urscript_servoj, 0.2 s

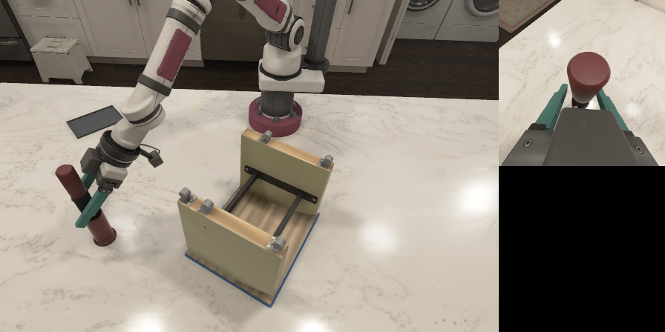R joints 36 47 88 -74 21 82, 450 -411 116, 31 -58 -75, -88 -47 0, 56. Camera 796 -96 610, -69 2 -72, -1 100 4
servoj([0.6235, 0.8186, 1.5309, -1.2925, 0.3673, 1.4389])
rq_move(75)

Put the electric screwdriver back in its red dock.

servoj([0.6163, 0.7825, 1.5697, -1.3025, 0.3717, 1.4523])
